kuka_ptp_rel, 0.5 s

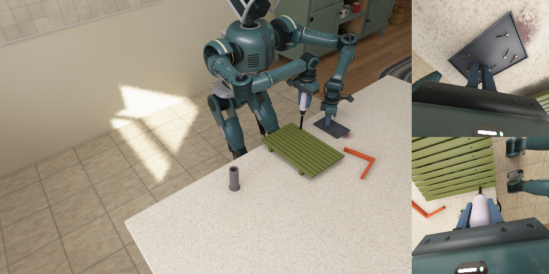R joints 92 18 -82 97 -87 98 -11, 426 -18 184, 1 0 -100, -100 0 -1, 33. L joints 84 34 -101 96 -97 77 -74, 464 132 24, 0 0 -100, 67 -74 0, 9. Torso joints 321. Base. Camera 1204 -991 1010, -67 38 -64, 56 83 -9

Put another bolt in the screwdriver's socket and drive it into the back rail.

R: GRIP(0.0)
L: PTP_REL {A1 -0.88, A2 -0.29, A3 -0.42, A4 -0.61, A5 -0.72, A6 -0.84, A7 -0.08}
L: GRIP(9.7)
